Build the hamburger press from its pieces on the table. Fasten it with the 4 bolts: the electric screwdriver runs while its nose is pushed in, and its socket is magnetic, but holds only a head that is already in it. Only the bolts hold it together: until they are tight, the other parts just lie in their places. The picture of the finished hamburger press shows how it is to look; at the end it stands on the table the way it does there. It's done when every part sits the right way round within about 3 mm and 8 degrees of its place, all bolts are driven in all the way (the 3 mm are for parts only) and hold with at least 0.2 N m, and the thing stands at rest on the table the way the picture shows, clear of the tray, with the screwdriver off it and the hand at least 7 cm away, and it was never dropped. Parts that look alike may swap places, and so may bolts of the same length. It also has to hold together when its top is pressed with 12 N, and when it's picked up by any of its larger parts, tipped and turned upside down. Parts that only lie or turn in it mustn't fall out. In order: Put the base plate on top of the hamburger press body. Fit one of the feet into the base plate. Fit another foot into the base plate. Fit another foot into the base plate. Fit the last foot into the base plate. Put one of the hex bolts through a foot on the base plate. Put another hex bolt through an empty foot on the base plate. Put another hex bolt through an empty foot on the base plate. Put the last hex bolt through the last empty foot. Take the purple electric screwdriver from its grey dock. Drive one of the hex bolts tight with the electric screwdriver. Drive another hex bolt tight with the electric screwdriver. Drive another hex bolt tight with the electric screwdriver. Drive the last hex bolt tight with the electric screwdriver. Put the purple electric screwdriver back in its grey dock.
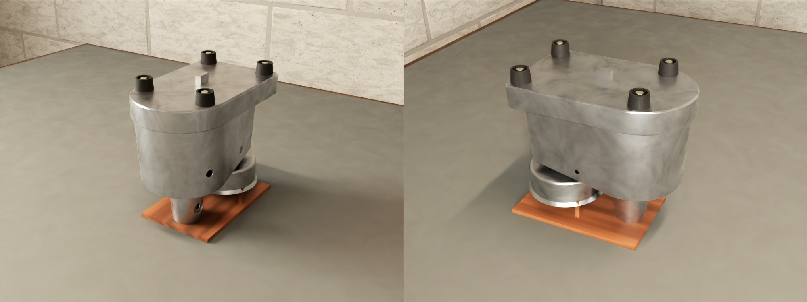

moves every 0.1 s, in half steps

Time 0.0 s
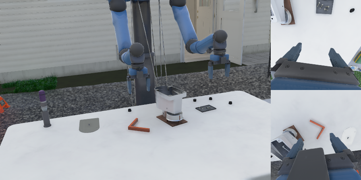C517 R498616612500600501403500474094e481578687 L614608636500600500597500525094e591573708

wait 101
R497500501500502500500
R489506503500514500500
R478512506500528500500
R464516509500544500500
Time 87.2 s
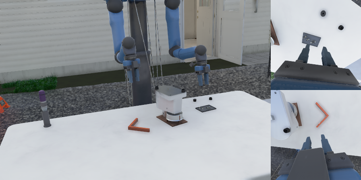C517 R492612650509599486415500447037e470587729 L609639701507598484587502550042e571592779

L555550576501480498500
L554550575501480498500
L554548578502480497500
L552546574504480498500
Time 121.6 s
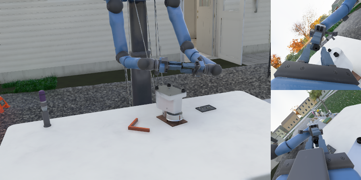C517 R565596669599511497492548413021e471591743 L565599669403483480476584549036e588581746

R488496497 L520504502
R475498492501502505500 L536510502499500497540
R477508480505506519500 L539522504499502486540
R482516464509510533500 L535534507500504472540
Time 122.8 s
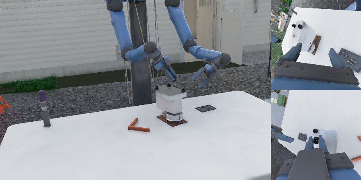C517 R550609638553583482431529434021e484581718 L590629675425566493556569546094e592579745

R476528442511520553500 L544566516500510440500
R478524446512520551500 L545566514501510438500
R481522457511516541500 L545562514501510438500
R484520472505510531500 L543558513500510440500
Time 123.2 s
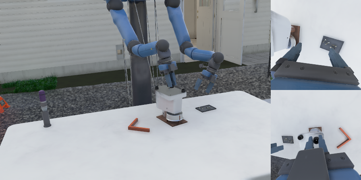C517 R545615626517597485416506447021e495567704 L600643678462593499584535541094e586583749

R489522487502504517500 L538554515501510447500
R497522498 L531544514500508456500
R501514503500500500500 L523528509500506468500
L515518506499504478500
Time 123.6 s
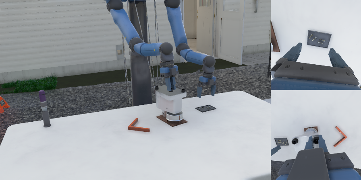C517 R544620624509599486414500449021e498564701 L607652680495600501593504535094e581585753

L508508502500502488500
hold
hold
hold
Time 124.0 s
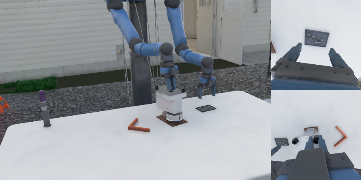C517 R544620624509599486414500448021e498564702 L608654681500600500594499535094e580586754

L499500502
hold
hold
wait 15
R499504502
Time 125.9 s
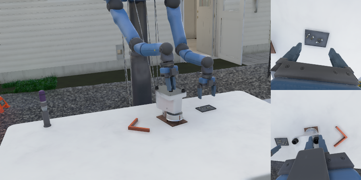C517 R544620624509599486414500448021e498564702 L608654681500600500594500535094e580586754

R498512503
R497520505
R495518504
R496514502
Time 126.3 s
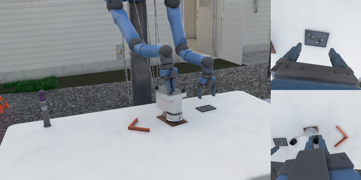C517 R544623625509599486414500448021e497565702 L608654681500600500594500535094e580586754

R499512502
R502510501
hold
R500500500500500500515
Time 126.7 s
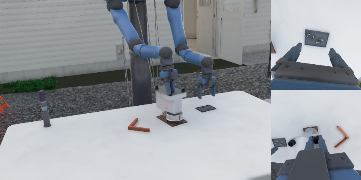C517 R544626625509599486414500448021e497565702 L608654681500600500594500535094e580586754

hold
hold
hold
hold
R500498500
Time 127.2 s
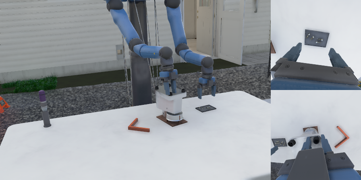C517 R544625625509599486414500448036e497565702 L608654681500600501594500535094e580586754

hold
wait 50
R500486500
R500468500500500500540
R499460502502502497540
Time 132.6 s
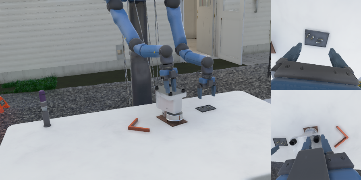C517 R544622625509599486414500448036e497565702 L608654681500600501594500535094e580586754

R495458504506506494540
R487466506515514486540
R483474509527522477537
R478474510533526471500
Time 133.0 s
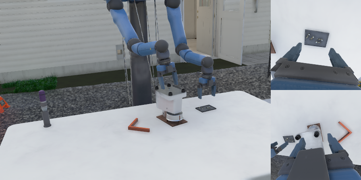C517 R541614627519598496410516459086e494564700 L608654681500600500594500535094e580586754

R474470508535528467500
R473470510538530467500
R472468512538532467500
R471466511538530467500
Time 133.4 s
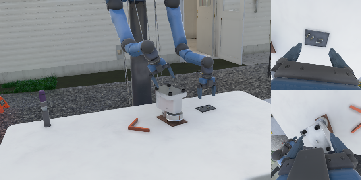C517 R536607629544588515412546488094e484564696 L608654681500600501594500535094e580586754

R470464508538530467500
R470464508538530467500
R470466508536530466500
R471466506534526469500
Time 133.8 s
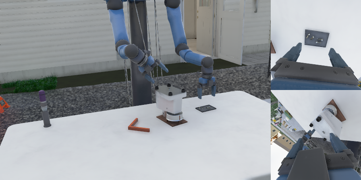C517 R529599630569568525428565524094e474566695 L608654681500600500594500535094e580586754

R475470504529522473500
R482478503521518480500
R489486503514512487500
R495492501508506493500
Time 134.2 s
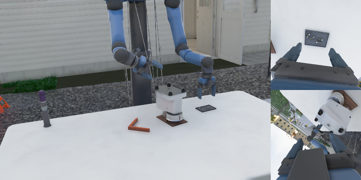C517 R524594631582551525443569545094e469568696 L608654681500600500594500535094e580586754

hold
hold
hold
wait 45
L500500500500500500460
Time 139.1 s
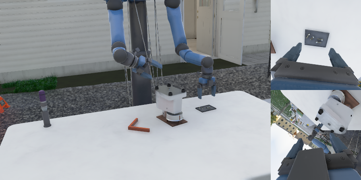C517 R524594631583550525444569546094e469568696 L608654681500600500594500535094e580586754

L496504500500508500460
L493510500500520500460
L491518499500532500500
L488524497500540500460
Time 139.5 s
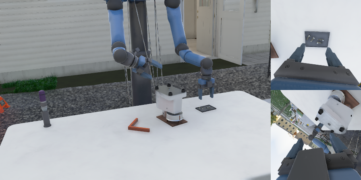C517 R524594631583550525444569546094e469568696 L607656681500600501598499521064e579586754

L485526498499546502460
L485526498499546502474
L485522498500542500500
L488518497498534499500
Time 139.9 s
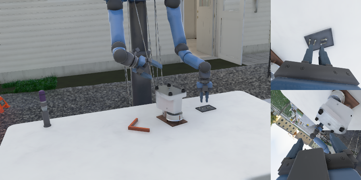C517 R524594631583550525444569546094e469568696 L604662680500600501599500486024e579586753

L492512498498524499500
L495508501500514500500
L497504501500506500500
L500500500500502500500
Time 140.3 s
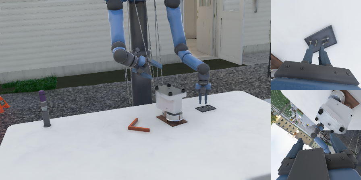C517 R524594631583550525444569546094e469568696 L602664680501600500597499474024e578586753

L500498500
hold
hold
hold
hold
L500500500
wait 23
L501500503500500500491
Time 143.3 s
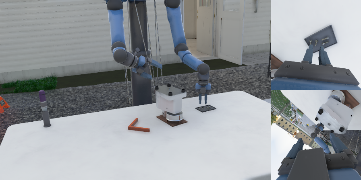C517 R524594631583550525444569546094e469568696 L602664680501600500597499474024e578585753

L501508510
L505520519
L507528527500502500500
L507530527
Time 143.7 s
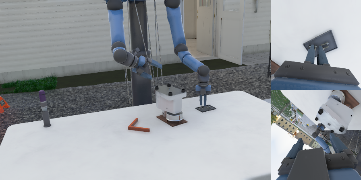C517 R524594631583550525444569546094e469568696 L604669684501600500596499473015e578586755

L505526519
L501522510
L501516503
L500512500
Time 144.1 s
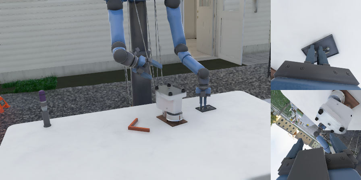C517 R524594631583550525444569546094e469568696 L604673686501600500596499473015e578587756

hold
L500502500
L500502500500500500486
hold
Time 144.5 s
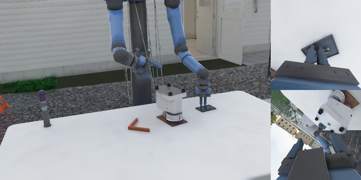C517 R524594631583550525444569546094e469568696 L604674686501600500596499473015e578586755

hold
hold
hold
hold
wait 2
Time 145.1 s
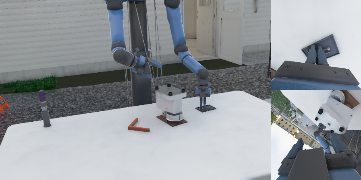C517 R524594631583550525444569546094e469568696 L604674686500600500596500473011e578586755

hold
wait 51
L503488499
L503468499
L491452499503490506500
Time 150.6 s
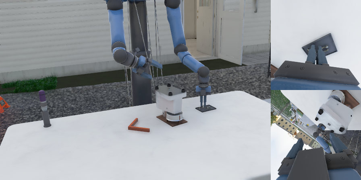C517 R524594631583550525444569546094e469568696 L604669686500600500597500474011e578587757

L476448498506478517500
L464444495508466526500
L454440492513456533500
L448436490514452536500
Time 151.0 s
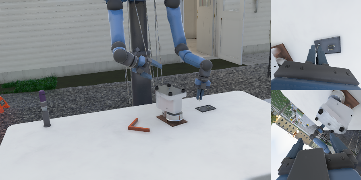C517 R524594631583550525444569546094e469568696 L595656684479598504598521503011e579586755

L444432488514452536500
L443428487515452539500
L441426486515450539500
L439428485516450537500
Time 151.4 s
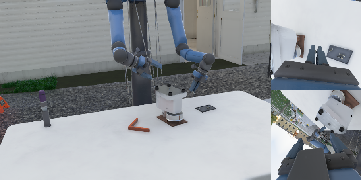C517 R524594631583550525444569546094e469568696 L582640681451587501580544541011e580586754

L438428483515452539500
L438430480513452538500
L436432479513450538500
L436434479515450539500
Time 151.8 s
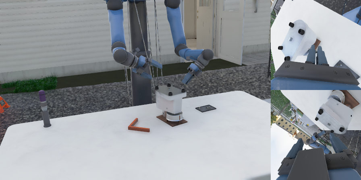C517 R524594631583550525444569546094e469568696 L568625677431571487544556570011e579587758

L437436477516452540500
L435442476515452539500
L433448475515452539500
L432456474516452540500
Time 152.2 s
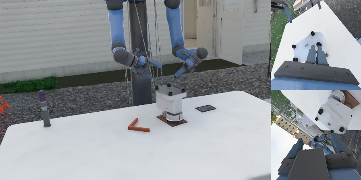C517 R524594631583550525444569546094e469568696 L554612672421552467500553585011e575590765

L431464471518452541500
L429474470517452542500
L429484470515452541500
L430494469518454541500
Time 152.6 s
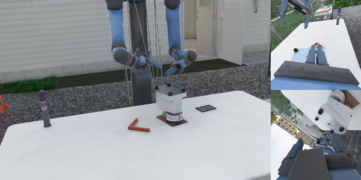C517 R524594631583550525444569546094e469568696 L540608666423536448460537584011e570592774

L433500468518454541500
L439502469517456538500
L448504474517460535500
L462512482513470529500
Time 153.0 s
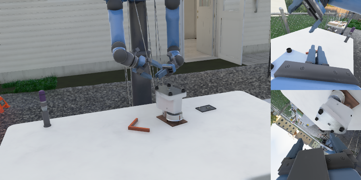C517 R524594631583550525444569546094e469568696 L525608658435522427426507567011e567592780

L476524490508480518500
L489528496504490509500
L497528498
L500520500
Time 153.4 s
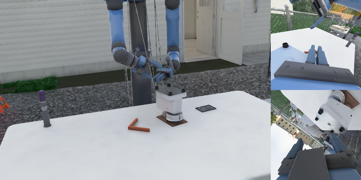C517 R524594631583550525444569546094e469568696 L523614657439520423422500562011e567592781

hold
hold
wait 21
L502502501
L504504500
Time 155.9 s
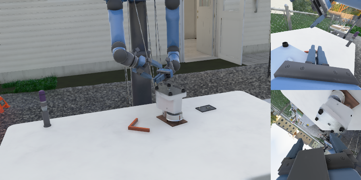C517 R524594631583550525444569546094e469568696 L523614657439520423422500562011e567592781

L504506500
L503508499
L502506501
L503504502
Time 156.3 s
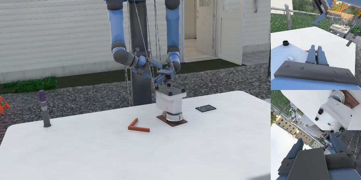C517 R524594631583550525444569546094e469568696 L524616657439520423422500562011e567592780

L503504502
L501504503
L499504502
L500506500
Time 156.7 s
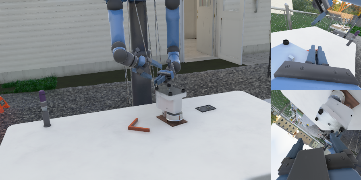C517 R524594631583550525444569546094e469568696 L524617658439520423422500562011e567592781

L500504500
hold
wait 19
L500500500
L501500498
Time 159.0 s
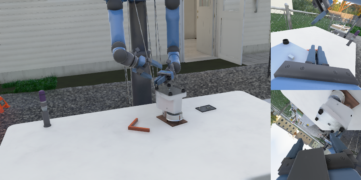C517 R524594631583550525444569546094e469568696 L524618658439520423422500562011e567592781

L502500497
L501502498
L500504500
L500506500
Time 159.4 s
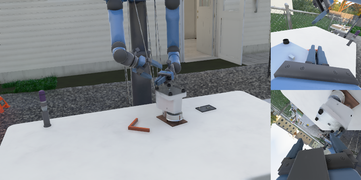C517 R524594631583550525444569546094e469568696 L524618657439520423422500562011e567592780

L500506500
L500508500
L499506502
hold
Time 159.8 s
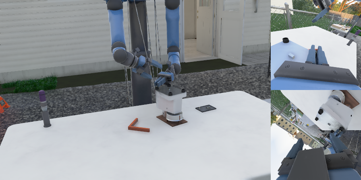C517 R524594631583550525444569546094e469568696 L524620657439520423422500562011e567592780

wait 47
L500500500500500500515
L500500500500500500512
hold
hold
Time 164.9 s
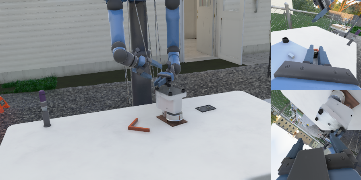C517 R524594631583550525444569546094e469568696 L524620657439520423422500562025e567592780

hold
hold
L502496501
L500480500
